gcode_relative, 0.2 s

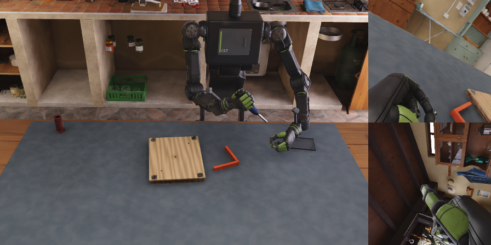R 494 49 389, -12 77 63, 99 5 12, 0, tips 65 95 80, 22 41 66, 5 42 70, -12 39 72, -29 44 70. L 478 160 75, 6 -94 -33, -100 -6 0, 0, tips 18 -39 106, 19 -53 108, 6 -43 71, -10 -41 64, -21 -39 58. Base. Camera 1916 -252 1201, -82 0 -57, 0 100 1

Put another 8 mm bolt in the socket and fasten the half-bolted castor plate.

T1 G91 G1 X-1.8 Y0.3 Z-3.9 A0.3 B-1.3 C1.0 S0.0
T2 G91 G1 X0.4 Y-0.1 Z0.9 A-0.7 B-0.1 C0.0 S0.0
